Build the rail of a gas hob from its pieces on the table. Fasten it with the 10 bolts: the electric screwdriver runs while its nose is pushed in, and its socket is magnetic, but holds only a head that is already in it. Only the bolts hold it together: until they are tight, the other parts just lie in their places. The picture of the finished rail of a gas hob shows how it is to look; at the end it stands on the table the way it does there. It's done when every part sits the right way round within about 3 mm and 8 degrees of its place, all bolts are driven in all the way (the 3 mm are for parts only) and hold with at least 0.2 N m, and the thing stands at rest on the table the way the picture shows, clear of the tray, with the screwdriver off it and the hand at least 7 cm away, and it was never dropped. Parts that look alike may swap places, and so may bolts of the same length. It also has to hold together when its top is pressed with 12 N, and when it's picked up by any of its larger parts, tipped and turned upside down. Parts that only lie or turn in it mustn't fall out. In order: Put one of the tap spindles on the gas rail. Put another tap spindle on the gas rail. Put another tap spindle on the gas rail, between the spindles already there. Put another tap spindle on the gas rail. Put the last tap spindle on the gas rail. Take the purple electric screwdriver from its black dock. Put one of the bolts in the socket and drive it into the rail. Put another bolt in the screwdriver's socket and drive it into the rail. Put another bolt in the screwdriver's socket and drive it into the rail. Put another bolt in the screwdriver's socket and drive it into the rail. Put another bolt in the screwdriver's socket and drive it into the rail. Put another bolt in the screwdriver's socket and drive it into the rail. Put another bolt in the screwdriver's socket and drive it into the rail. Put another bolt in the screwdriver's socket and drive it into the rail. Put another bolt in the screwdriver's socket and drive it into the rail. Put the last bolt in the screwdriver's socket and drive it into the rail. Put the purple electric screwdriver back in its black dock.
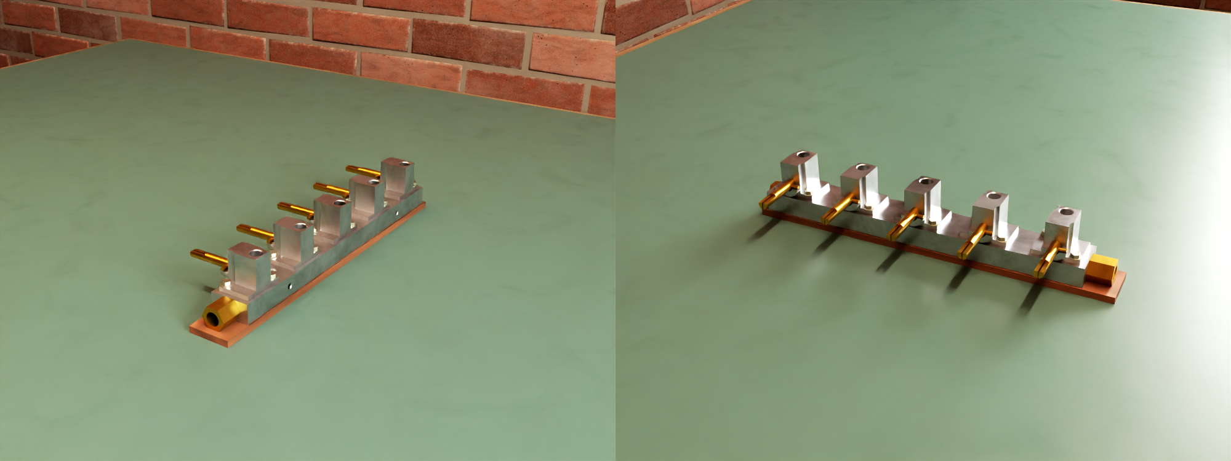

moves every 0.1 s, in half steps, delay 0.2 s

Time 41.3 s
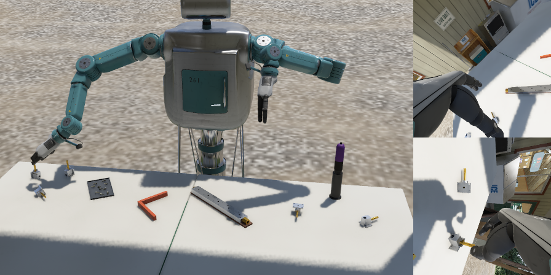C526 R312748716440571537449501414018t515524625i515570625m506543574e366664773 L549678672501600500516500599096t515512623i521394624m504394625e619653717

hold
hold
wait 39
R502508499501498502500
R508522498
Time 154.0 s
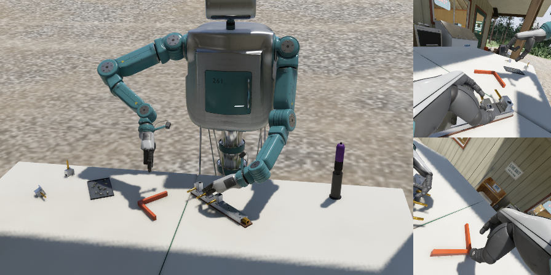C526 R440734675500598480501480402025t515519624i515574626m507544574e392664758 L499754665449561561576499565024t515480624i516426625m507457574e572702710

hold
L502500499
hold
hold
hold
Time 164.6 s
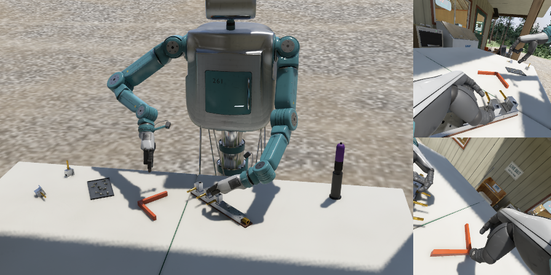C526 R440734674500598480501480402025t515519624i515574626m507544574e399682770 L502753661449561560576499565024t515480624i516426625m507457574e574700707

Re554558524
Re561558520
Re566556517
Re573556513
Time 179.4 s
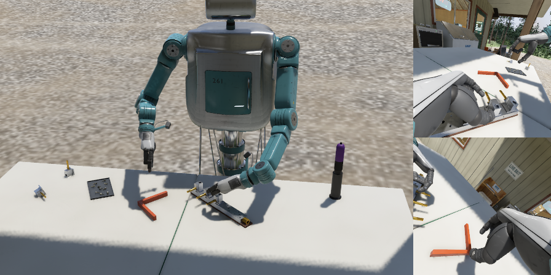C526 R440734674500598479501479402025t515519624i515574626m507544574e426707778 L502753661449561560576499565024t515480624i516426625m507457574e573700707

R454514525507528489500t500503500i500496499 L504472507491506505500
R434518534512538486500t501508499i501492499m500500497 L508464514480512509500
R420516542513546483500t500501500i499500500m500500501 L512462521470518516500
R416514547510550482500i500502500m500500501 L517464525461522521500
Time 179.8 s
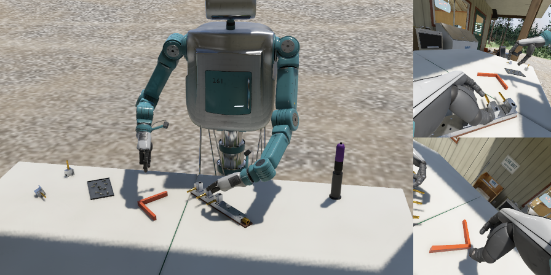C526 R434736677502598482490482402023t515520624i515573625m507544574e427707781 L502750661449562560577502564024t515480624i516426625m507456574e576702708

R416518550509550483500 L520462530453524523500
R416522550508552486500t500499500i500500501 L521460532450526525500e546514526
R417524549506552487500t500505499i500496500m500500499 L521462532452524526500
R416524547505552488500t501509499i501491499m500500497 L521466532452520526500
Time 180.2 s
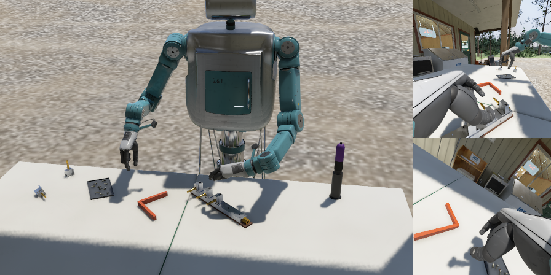C526 R417739687511599488454494411021t515522624i515572625m507544574e429707787 L506741666448571548583529547024t515480624i516426625m507456574e582706715

R416522547502552492500t500501500i500499500m499500500 L521466532452518526500
R417520549500552493500 L520464530452518526500
R421520547499552494500m500500502 L523464531450516525500
R421520547497552495500 L525466531446514527500
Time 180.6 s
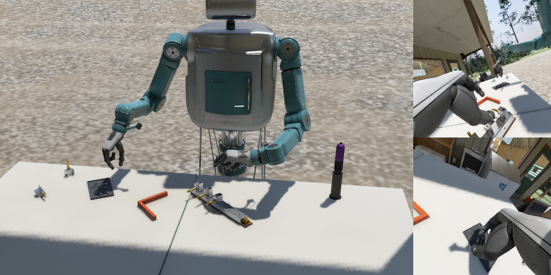C526 R399744697515598485424502435013t516527624i516567625m506543572e433709790 L510734672440575529580557518024t515480624i516426625m507457574e591709722

R420522549496552498500 L525468534449512528500
R418524550495554499500 L522470533451510527500
R418522550493554500500 L520472530451508527500
R420520549492554502500 L518474527452506526500
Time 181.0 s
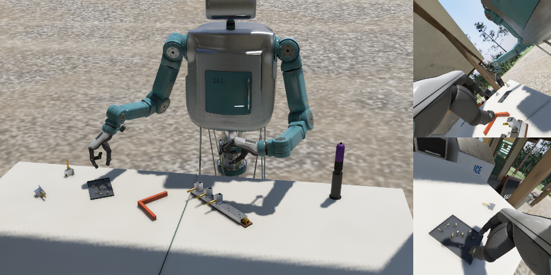C526 R381749708513597478405505469018t515524624i515570626m506543574e438711789 L515726678428569508568572485024t515480624i516426625m507457574e596712731

R419520548490552506500 L515480521464504519500
R418522546488552507500 L510488513478504510500
R420522545489550509500 L506496506490502506500
R428520543489548509500
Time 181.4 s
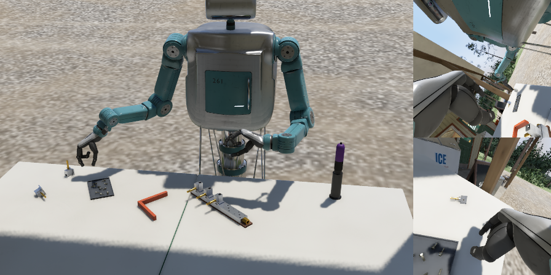C526 R363753719502595468400504508018t515523624i515570626m506543574e440712783 L518719684417555490554573458024t515480624i516426625m507457574e598713739

R446514534491536508500e492498475
R464506521495524508500
R480500509499512505500
R494500501
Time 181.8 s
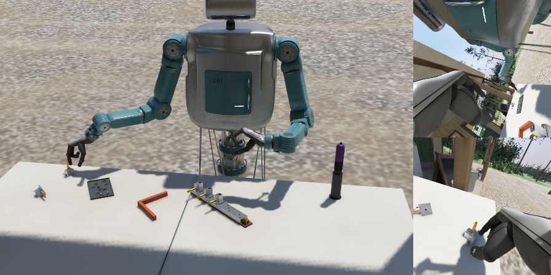C526 R347758728486592463408502540018t515523624i515570626m506543574e439713777 L519719684416552488551572454024t515480624i516426625m507457574e598713740

hold
R500500500500500500500
hold
hold
hold
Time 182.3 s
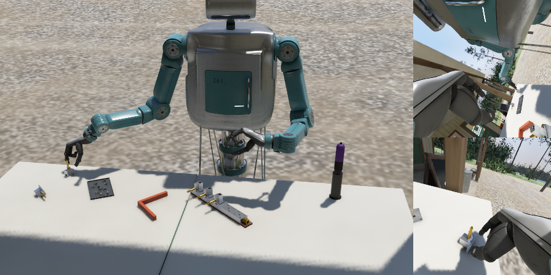C526 R345758729482591463411501545018t515523624i515570626m506543574e439712775 L519719684416552488551573454024t515480624i516426625m507457574e598713740

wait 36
R499500498
R494502490500504500500
R489504481498506501500
R486510471497506499500
R484516470499506498500
R489518477500506500500
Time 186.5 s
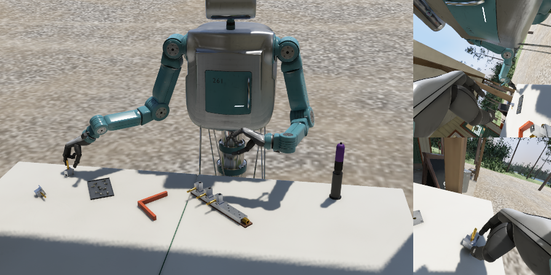C526 R343758726481591463412501548018t515523624i515570626m506543574e438712772 L519719684416552488551573454024t515480624i516426625m507457574e598713740

R493518488
R496516493
R497514495
R497510495
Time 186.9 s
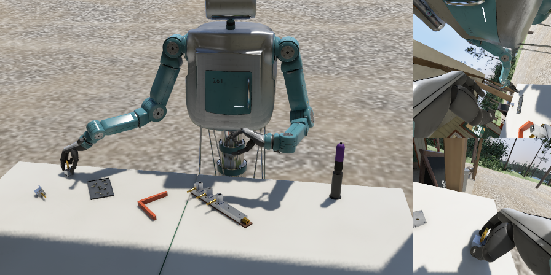C526 R341762722480591463414501550018t515523624i515570626m506543574e435711766 L519719684416552488551573454024t515480624i516426625m507457574e598713740

R498508497
hold
hold
Ri500499500
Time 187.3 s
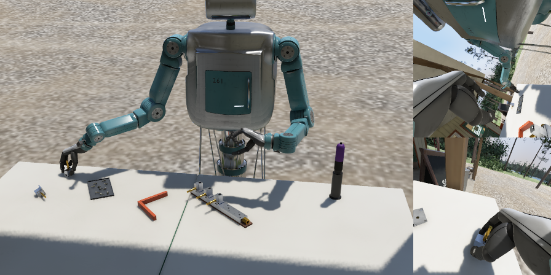C526 R340764721480591463414501550018t515523624i515570626m506543574e434710765 L519719684416552488551573454024t515480624i516426625m507457574e598713740

hold
Rt500505500i500495499m500500499
Rt501509499i501491498m500500497
Rt501513497i501487497
Rt501511497i501489497m500500497
Rt500509498m500500497
Ri501492498m500500497
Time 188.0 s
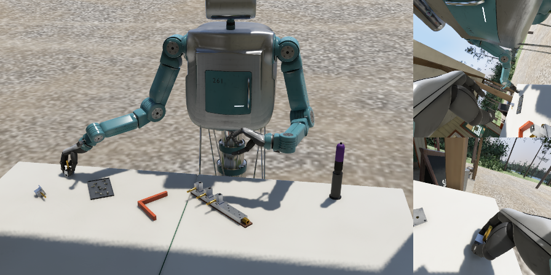C526 R340764721480591463414501550007t516531623i516562624m506543572e434710765 L519719684416552488551573454024t515480624i516426625m507457574e598713740

Ri501491498m500500497
Rt500509498m500500497
Rt501510497i502490497m500500497
Ri502489497m500500497
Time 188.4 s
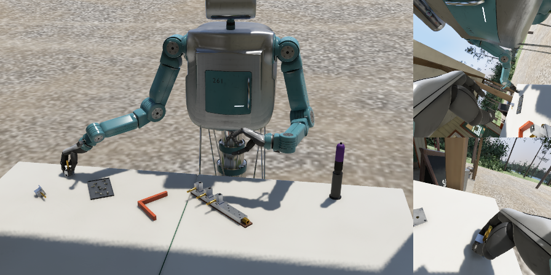C526 R340764721480591463414501550006t516531623i516562624m507544568e434710765 L519719684416552488551573454024t515480624i516426625m507457574e598713740

Rt501511497m500500497
Rm500501498
hold
Rm500501499
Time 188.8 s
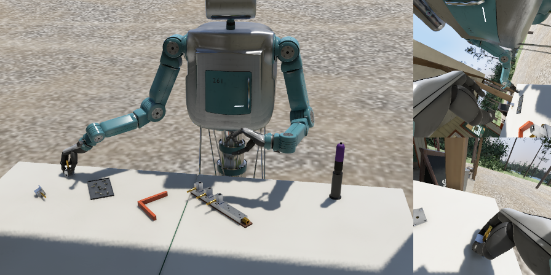C526 R340764721480591463414501550006t516532624i516561625m507544564e434710765 L519719684416552488551573454024t515480624i516426625m507457574e598713740

hold
hold
hold
hold
hold
hold
hold
hold
hold
hold
hold
Rt501510497
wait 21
L497500499
R499492498 L488506500
R502482499 L476514498
R514470496499494498500 L458526495
R532462495497488495500 L441534491e469502479
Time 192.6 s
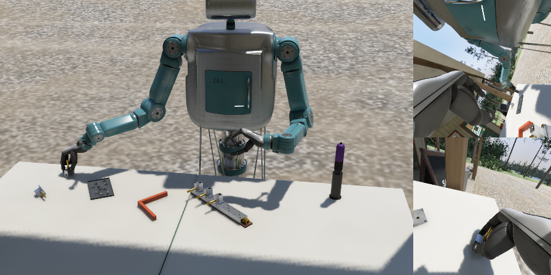C526 R340763721480591463414501550006t516532624i516561625m507545563e434710765 L517720684416552488551573454024t515480624i516426625m507457574e598713740

R553464487495478491500 L444532491e482498473
R572472481493468488500 L461524493e495494475
R587478479492464486500e529508557 L481514495
R592480479490462487500e516500574 L495506499
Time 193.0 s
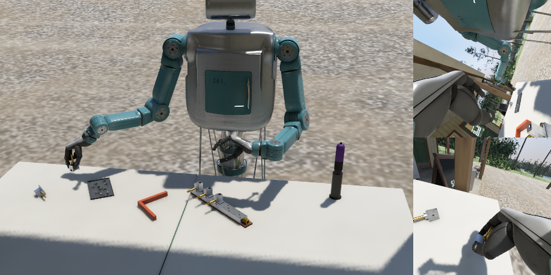C526 R349756719489590459408506539006t516532624i516561625m507545563e438712770 L506726682415552488551573454024t515480624i516426625m507457574e592714736

R592484476490462487500e509496574
R590484475490462487500
R591484474488462488500t502510497
R592484476485460490500e509490555
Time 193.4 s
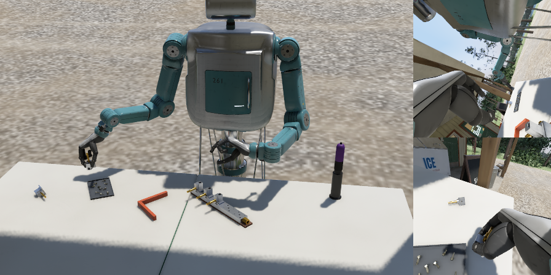C526 R369752714509588453402516513006t516532624i516561625m507545563e443713783 L505727682415552488551573454024t515480624i516426625m507457574e592713734

R592484476484460493500e494482564
R594486475484460493500
R597488476484460493500
R595490477483462494500
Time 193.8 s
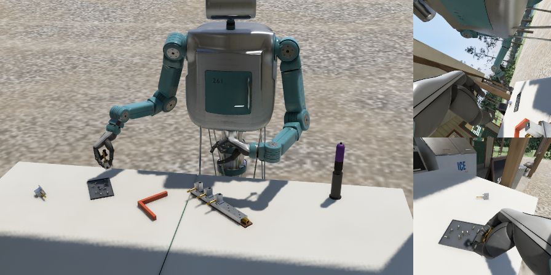C526 R390748708528582450404522483006t516532624i516561625m507545563e445711795 L505727682416552488551573454024t515480624i516426625m507457574e592713734

R594492475481462495500
R593492473481462495500
R592488476480462498500
R594484478478462499500
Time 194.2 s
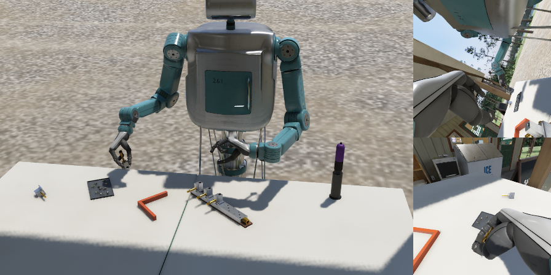C526 R412746703545574450414521454006t516532624i516561625m507545563e447709802 L505727682416552488551573454024t515480624i516426625m507457574e592713734

R595484479477464500500
R594486478476466498500
R593488473474466499500
R593488469473466502500
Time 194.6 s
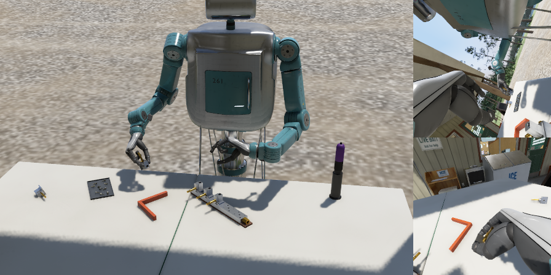C526 R433743698558566453430512430006t516532624i516561625m507545563e446706807 L505727682416552488551573454024t515480624i516426625m507457574e592713734

R589486471473468502500
R587486474475470501500
R587486474472472500500t500510497
R590486472470472501500
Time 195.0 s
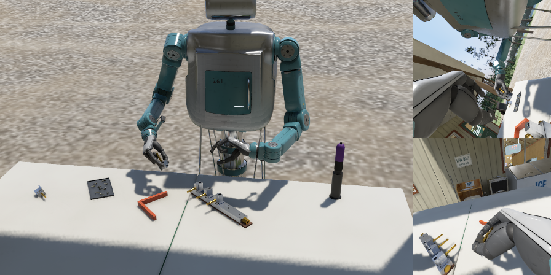C526 R453739692569558457449496414006t516532624i516561625m507545563e442706806 L505727682416552488551573454024t515480624i516426625m507457574e592713734

R592486471469472502500
R593486473469472502500e505518458
R591490477469474502500
R590490475469476502500i501489496 L500500500499500503500
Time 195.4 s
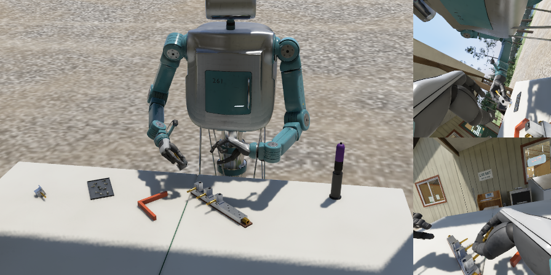C526 R473736686577550460468476408006t516532624i516561625m507545563e437707799 L505727682416552488551573454024t515480624i516426625m507457574e592713734

R571490479475482501500
R549490485482488501500 L500500500500500500500
R525494492491494501500t502510498
hold
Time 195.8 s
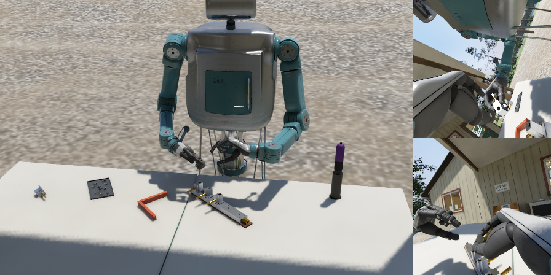C526 R490734682582543463482457411006t516531624i516561624m507545563e448713791 L505727682415551488551573454024t515480624i516426625m507457574e591713734

hold
Rt501511497
hold
hold
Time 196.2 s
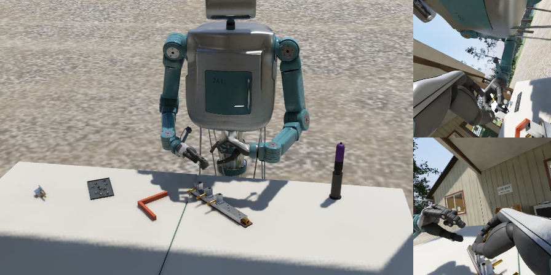C526 R492733681583542463484455412007t516531624i516560624m507545563e450713789 L505727682415552488551573454024t515480624i516426625m507457574e591713734

Rt500511497
hold
hold
hold
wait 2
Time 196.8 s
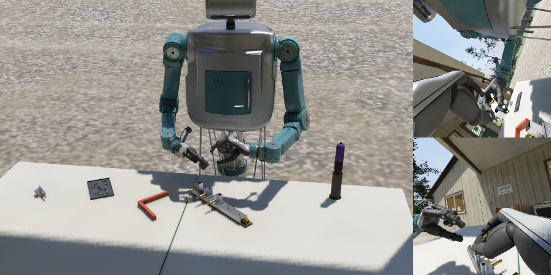C526 R492733681583543463484455412007t516531624i516560624m507545563e450713790 L505727682415552488551573454024t515480624i516426625m507457574e591713734

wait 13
L496502500501500497500
L485510497502496492500
L472516496503494489500e495498491
L465522495502496492500e494496482
L468522493501498495500e495494480
L478516494501498497500
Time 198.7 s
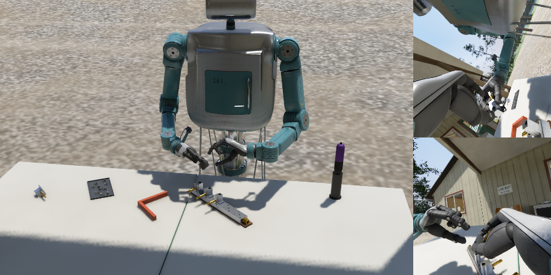C526 R492733681583543463484455412007t516531624i516560624m507545563e450713790 L501729682418556487555571456024t515480624i516426625m507457574e591713733

L489508497e503496489
L493504500
Le508496490
L497500499
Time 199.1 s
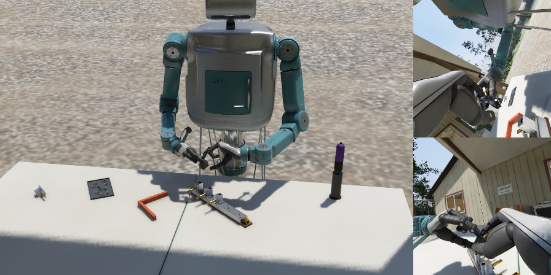C526 R492733681583542463484455412007t516531624i516560624m507545563e450713790 L496733680420558486558570457024t515480624i516426625m507457574e590712729

hold
Rt500511496 L500500500
Lt500496500i500502500
Li500503500
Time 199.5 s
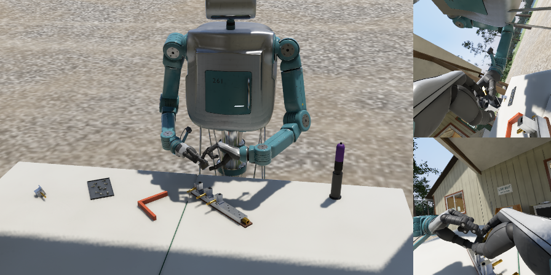C526 R492733681583542463484455412007t516531624i516560624m507545563e450713790 L496733680420558486558570457024t515480624i516426625m507457574e591712728

Rt500511497
Lt500498500
Lt500494499i500505500m500500498
Ri502491497 Lt501489497i501510498m500500497
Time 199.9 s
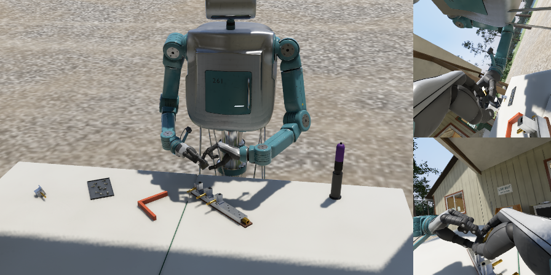C526 R492733681583543463484455412007t515531624i516560624m507545563e450713790 L496733680420558486558570457019t516477624i516429625m507457574e591712728

Lt501488497i501511498m500500497
Rt501511497 Lt499504501i499497501m500500502
Lt499501501i499500501
Lt500496500i500506499m500500501
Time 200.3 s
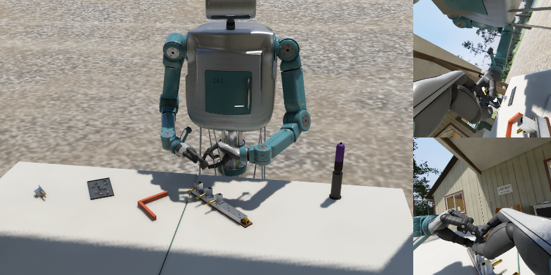C526 R492733681583542463484455412007t515531624i516560624m507545563e450713790 L496733680420558486558570457013t516472623i516433625m507456571e591712728

Lt501487497i502513497m500500497
Rt502511497 Lt501487497i502513497
Lm500500497
Li501512497m500500497
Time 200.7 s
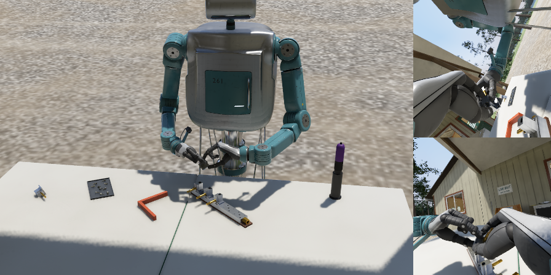C526 R492733681583543463484455412007t515531624i516561624m507545563e450713790 L496733680420558486558570457013t515473624i515433625m507457572e591712728

Lm500500497
Lm500500497
Lm500500497
Lm500500497
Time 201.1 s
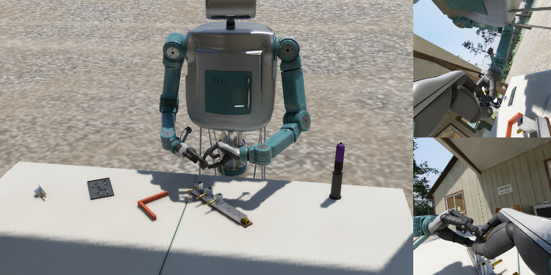C526 R492733681583543463484455412007t515531624i516561624m507545563e450713790 L496733680420558486558570457012t515472624i515433625m507456568e591712728

Lm500500497
Lm500499498
hold
Lm500499499
